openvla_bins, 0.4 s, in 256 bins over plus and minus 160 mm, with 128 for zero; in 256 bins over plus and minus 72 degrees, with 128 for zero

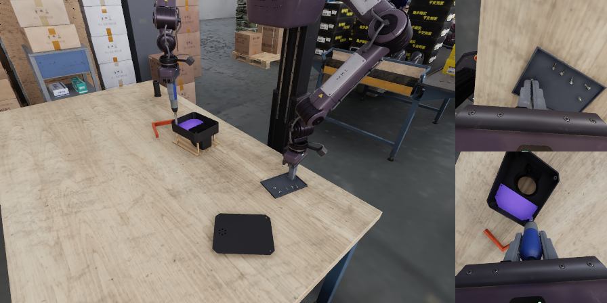R -225 -231 1056, 0 82 57, -10 56 -82, 30. L 247 92 984, -1 83 55, -63 43 -65, 2. Base. Camera 1394, 1 -83 -55

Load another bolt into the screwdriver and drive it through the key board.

130 127 129 128 128 128 0 128 128 128 128 128 128 11 128 128 128
